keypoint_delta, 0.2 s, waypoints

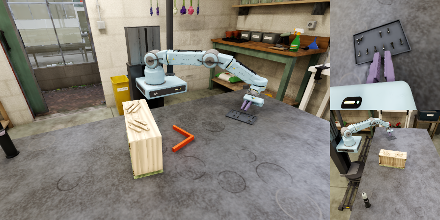R 447 490 904, -60 55 -57, -69 0 72, 10. Base. Camera 521, -1 48 88, 100 2 0

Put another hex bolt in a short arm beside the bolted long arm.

R487512485496500504497500505 B500501500
